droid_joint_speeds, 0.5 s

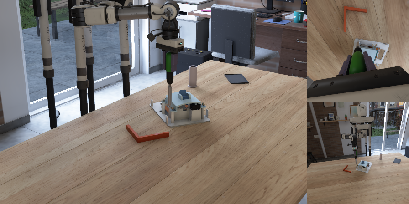R joints 78 93 -83 104 95 -96 126, 687 -215 253, 0 1 -100, -98 17 0, 34. Torso joints 689. Base. Camera 1661 -1575 779, -57 73 -37, 79 61 0

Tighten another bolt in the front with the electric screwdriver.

[-0.01, 0.00, 0.00, 0.01, 0.00, 0.00, 0.02, 0.78, 0.000, 0.000, 0.000, 0.000]
